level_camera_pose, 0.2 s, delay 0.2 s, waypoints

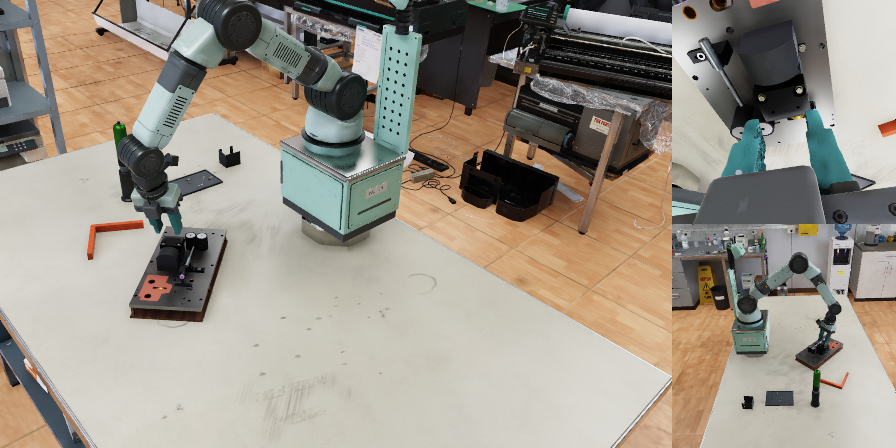R -348 804 1202, 9 95 28, -99 6 12, 36. Camera 933, 3 54 84, 100 -5 0
R413701550509595528401506512036

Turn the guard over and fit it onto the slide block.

R402698571517597516404513523042
